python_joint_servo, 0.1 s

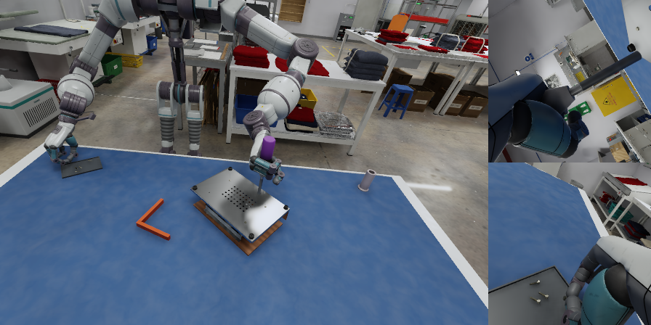R joints 4 40 -19 112 7 -63 57, 551 -329 784, 9 6 -99, 93 -35 7, 0, tips 24 49 133, 28 65 135, 9 55 83. L joints 59 65 -78 93 -38 -46 33, 796 542 1036, 65 75 -6, -76 65 -4, 0, tips 48 -74 129, 29 -47 86, 8 -47 84. Torso joints 567. Base. Camera 1327 406 1461, -80 2 -60, -5 99 10
right.servo_j([0.062, 0.706, -0.328, 1.961, 0.116, -1.101, 1.002])
right.gripper.move(0.000)
right.move_thumb(0.024, 0.049, 0.133)
right.move_index(0.028, 0.065, 0.135)
right.move_middle(0.009, 0.055, 0.083)
left.servo_j([1.032, 1.129, -1.363, 1.632, -0.662, -0.806, 0.568])
left.gripper.move(0.000)
left.move_thumb(0.048, -0.074, 0.129)
left.move_index(0.029, -0.047, 0.086)
left.move_middle(0.008, -0.047, 0.084)
torso.move(0.567)
base.move(0.000, 0.000, 0.000)

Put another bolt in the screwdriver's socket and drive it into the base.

right.servo_j([0.092, 0.727, -0.317, 2.012, 0.214, -1.134, 0.976])
right.move_thumb(0.024, 0.052, 0.131)
right.move_index(0.028, 0.063, 0.134)
left.servo_j([1.091, 1.138, -1.376, 1.729, -0.548, -0.868, 0.460])
left.move_thumb(0.046, -0.078, 0.128)
left.move_index(0.031, -0.056, 0.071)
left.move_middle(0.007, -0.057, 0.072)
